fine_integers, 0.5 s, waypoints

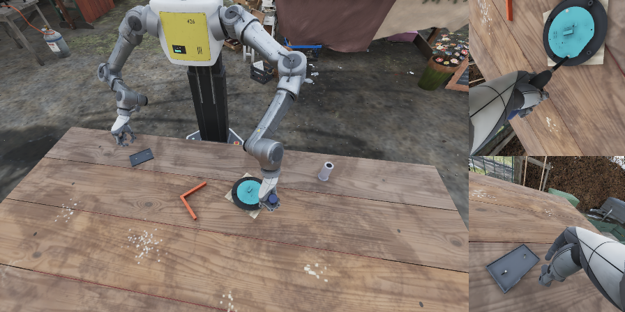R 505 -266 60, 16 22 -96, 86 -51 3, 3, tips 17 37 122, 18 65 124, 7 47 80, -11 44 71. L 773 513 133, 24 74 -63, -38 67 64, 0, tips 24 -80 122, 25 -83 101, 6 -52 84, -12 -41 79. Base. Camera 1152 409 870, -62 -12 -78, -16 99 -2
50467,-26627,5987,-26088,-14931,-3863,291,1743,3683,12201,1847,6497,12363,666,4691,8002,-1069,4361,7135,77274,51255,13346,-3611,25120,10796,0,2449,-8015,12201,2480,-8270,10069,581,-5236,8392,-1225,-4051,7854,0,0,0

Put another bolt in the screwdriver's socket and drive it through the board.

50415,-26669,5962,-26075,-14924,-3879,298,1785,3659,12206,1890,6480,12360,619,4715,7858,-1068,4385,7147,78656,51479,16146,-3524,25414,10784,0,2772,-9609,10921,2484,-7680,9997,569,-5145,7991,-1253,-4171,7263,14,33,-1
